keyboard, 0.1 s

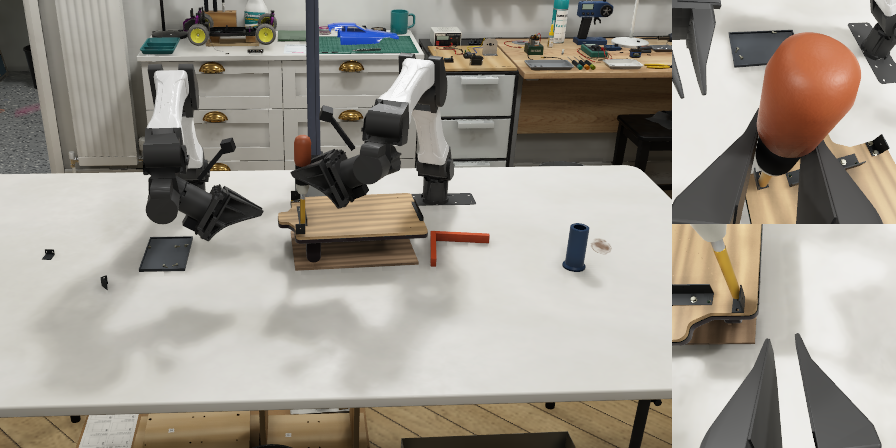R -152 670 1417, 83 54 8, 21 -17 -96, 16. L -71 613 1483, -85 46 24, 29 3 96, 30. Camera 835, 0 44 90, 100 0 0

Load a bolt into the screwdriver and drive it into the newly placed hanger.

L> r1 x10
